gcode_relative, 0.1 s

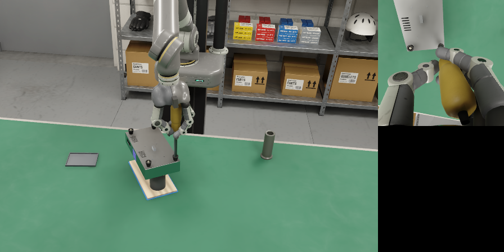R 655 50 276, -6 7 -100, -39 91 9, 19, tips 0 -13 175, 30 -1 172, 0 30 179, -30 1 173. Base. Camera 1739 199 1031, -82 -8 -56, -11 99 3

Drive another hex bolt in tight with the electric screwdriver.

G91 G1 X0.1 Y-0.2 Z-1.4 A0.0 B0.0 C0.0 S4.1
